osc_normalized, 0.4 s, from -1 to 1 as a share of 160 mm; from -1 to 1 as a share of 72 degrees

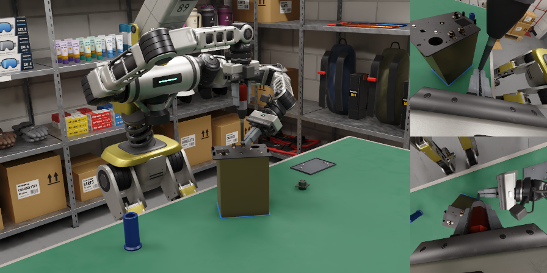R 335 118 1067, 0 0 -100, 8 100 0, 33. L 337 131 924, -7 -84 -54, -100 8 0, 2. Base. Camera 1397 -947 1420, -73 62 -30, 66 75 -4

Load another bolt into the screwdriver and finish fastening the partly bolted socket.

[0.001, 0.013, -0.006, 0.000, 0.000, 0.000, 0.58, 0.000, 0.000, 0.000, 0.000, 0.000, 0.000, 1.00, 0.000, 0.000, 0.000]
